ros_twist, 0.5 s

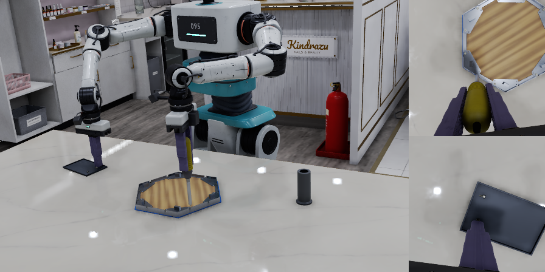R 527 -183 19, 0 0 -100, 27 -96 0, 0. L 564 347 158, 0 0 -100, -89 -45 0, 34. Base. Camera 1464 1359 721, -66 -68 -34, -70 71 -7

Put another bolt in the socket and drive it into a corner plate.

right_twist: {linear: {x: 0.010, y: 0.002, z: 0.015}, angular: {x: 0.00, y: 0.01, z: 0.15}}
right_gripper: {position: 0.009}
left_twist: {linear: {x: 0.000, y: 0.000, z: 0.000}, angular: {x: 0.00, y: 0.00, z: 0.00}}
left_gripper: {position: 0.024}
cmd_vel: {linear: {x: 0.000, y: 0.000}, angular: {z: 0.000}}
